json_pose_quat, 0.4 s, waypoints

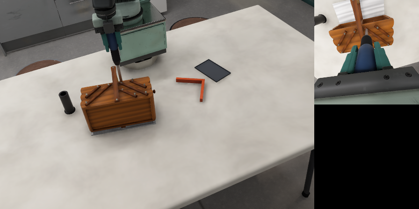R 335 -175 332, 1 0 -100, 22 97 1, 34. Camera 1240 -337 920, -67 22 -70, 39 92 -8
{"arm": {"position": [0.335, -0.175, 0.332], "rotation": [0.005, 0.113, 0.994, 0.002], "gripper": 0.034}}

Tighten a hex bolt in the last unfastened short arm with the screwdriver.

{"arm": {"position": [0.336, -0.175, 0.340], "gripper": 0.001}}
